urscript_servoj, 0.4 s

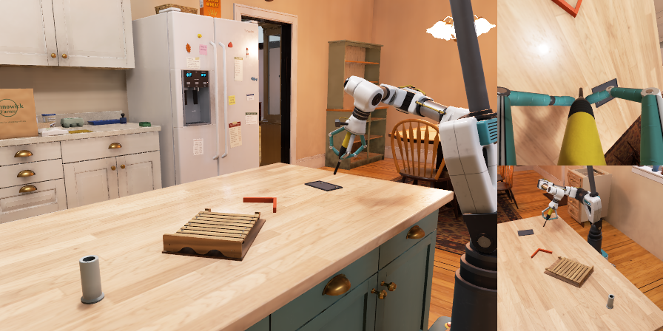R joints 119 31 -83 116 -98 101 -41, 545 -44 154, 42 -9 -90, 48 -82 31, 20, tips 0 -16 166, 16 8 166, -14 7 166. Torso joints 170. Base. Camera -245 1261 446, 69 -70 -20, -71 -70 -1
servoj([2.0849, 0.5380, -1.4423, 2.0191, -1.7028, 1.7603, -0.7092])
rq_move(226)
set_thumb([0.000, -0.016, 0.166])
set_index([0.016, 0.008, 0.166])
set_middle([-0.014, 0.007, 0.166])
set_torso([0.170])
set_base([0.000, 0.000, 0.0000])

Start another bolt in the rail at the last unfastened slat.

servoj([2.0541, 0.6133, -1.3948, 1.8240, -1.6104, 1.7862, -0.3992])
rq_move(248)
set_thumb([0.000, -0.001, 0.156])
set_index([-0.013, -0.005, 0.143])
set_middle([0.017, -0.002, 0.143])
set_base([0.000, 0.000, 0.0001])
